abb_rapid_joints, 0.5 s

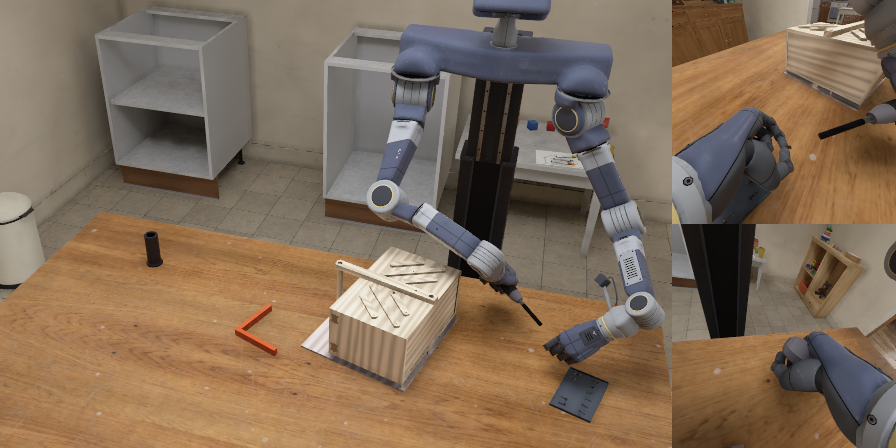R joints -2 45 -75 61 85 -89 -79, 283 65 69, -20 -20 -96, -78 62 3, 0, tips 35 64 103, 20 37 68, 6 36 68, -9 33 64, -22 31 61. L joints 57 38 -61 53 84 -82 -50, 455 237 60, -39 -44 -81, -75 66 0, 0, tips 18 -38 106, 20 -51 108, 7 -44 65, -10 -42 57, -21 -41 52. Torso joints 652. Base. Camera 1864 80 1230, -81 -23 -53, -28 96 2
T_ROB_R: MoveAbsJ [-2.2,45.3,-74.9,61.5,84.9,-89.0,-78.5], vmax, fine, tool0;
T_ROB_R: g_MoveTo 0.0;
T_ROB_R: Set_thumb [35.1,63.6,102.8];
T_ROB_R: Set_index [20.0,37.5,68.1];
T_ROB_R: Set_middle [5.6,36.1,68.0];
T_ROB_R: Set_ring [-9.3,32.6,63.5];
T_ROB_R: Set_little [-22.0,31.0,60.9];
T_ROB_L: MoveAbsJ [56.6,38.2,-60.6,53.5,84.3,-82.0,-49.7], vmax, fine, tool0;
T_ROB_L: g_MoveTo 0.0;
T_ROB_L: Set_thumb [18.3,-38.2,105.8];
T_ROB_L: Set_index [19.8,-50.8,107.7];
T_ROB_L: Set_middle [6.5,-44.5,64.8];
T_ROB_L: Set_ring [-10.0,-42.2,57.3];
T_ROB_L: Set_little [-21.4,-41.1,52.3];
Set_torso [651.6];
Set_base [0.0,0.0,0.0];

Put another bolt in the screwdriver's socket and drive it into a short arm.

T_ROB_R: MoveAbsJ [-6.9,47.0,-72.8,54.8,86.0,-87.6,-81.9], vmax, fine, tool0;
T_ROB_R: Set_thumb [34.1,64.4,102.2];
T_ROB_R: Set_index [20.8,44.5,59.1];
T_ROB_R: Set_middle [5.4,43.2,59.1];
T_ROB_R: Set_ring [-11.2,42.6,52.5];
T_ROB_R: Set_little [-22.5,41.1,46.9];
T_ROB_L: MoveAbsJ [55.5,38.5,-60.7,52.9,85.4,-85.1,-49.8], vmax, fine, tool0;
T_ROB_L: Set_thumb [18.8,-41.7,104.0];
T_ROB_L: Set_index [20.0,-48.5,106.0];
T_ROB_L: Set_middle [6.5,-44.6,64.8];
T_ROB_L: Set_ring [-10.5,-41.5,57.5];
T_ROB_L: Set_little [-21.0,-41.1,52.4];
